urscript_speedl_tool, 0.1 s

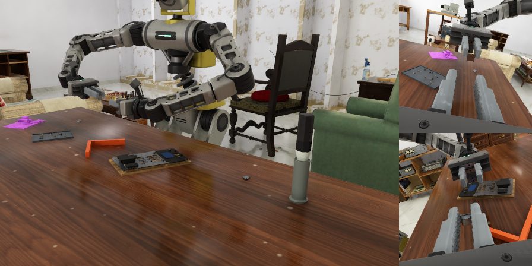R -380 262 1408, 77 18 -62, -63 5 -77, 16. L -293 271 1316, -75 0 66, 66 0 75, 25. Base. Camera 1194, 0 28 96, 100 -2 0

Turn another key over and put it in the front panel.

speedl(in_tool([0.053, 0.038, 0.157, -0.08, 0.43, -0.10]), a=5) # right
rq_move(230) # right
speedl(in_tool([0.000, 0.000, 0.000, 0.00, 0.00, 0.00]), a=5) # left
rq_move(198) # left
set_base([0.000, 0.000, 0.00])
